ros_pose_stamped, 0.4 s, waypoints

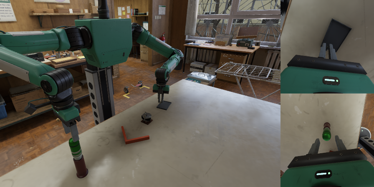R 515 -519 216, 0 -1 -100, -100 -1 0, 54. L 433 146 48, 0 0 -100, 88 48 0, 11. Base. Camera 1014 -663 602, -62 64 -45, 72 69 -2
right_pose: {position: {x: 0.5153, y: -0.5194, z: 0.2163}, orientation: {x: 0.709, y: -0.705, z: 0.003, w: 0.001}}
right_gripper: {position: 0.0542}
left_pose: {position: {x: 0.4332, y: 0.1457, z: 0.0477}, orientation: {x: -0.510, y: -0.860, z: -0.001, w: 0.000}}
left_gripper: {position: 0.0107}
base: {forward: 0.0000, left: 0.0000, turn_left: 0.000}

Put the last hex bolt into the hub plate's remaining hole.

left_pose: {position: {x: 0.4368, y: 0.1407, z: 0.0596}, orientation: {x: -0.470, y: -0.882, z: 0.026, w: 0.005}}
left_gripper: {position: 0.0000}
